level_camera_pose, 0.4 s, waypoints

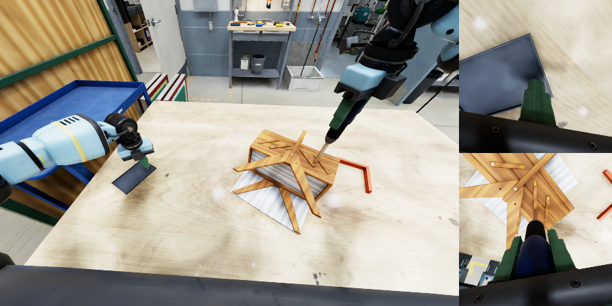R 267 218 300, 0 100 0, 90 0 44, 34. L -356 521 404, 0 100 0, 90 1 43, 0. Base. Head 3 48. Camera 547, 0 74 67, 100 0 0
R567555325500600500590500544034 L411630351500600500590501543000 B500500500 E500500

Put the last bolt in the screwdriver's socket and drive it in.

R567554325500600500590500545024 L411628349500600500591500542012
